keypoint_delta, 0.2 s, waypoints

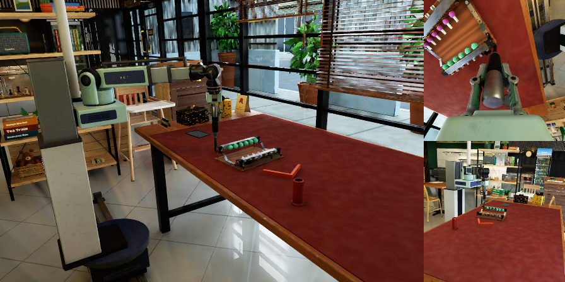R -1 383 1525, 0 100 1, -100 1 -8, 29. Base. Camera 593, -1 31 95, 100 4 0

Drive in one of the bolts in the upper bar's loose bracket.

R501500501471500492529500496
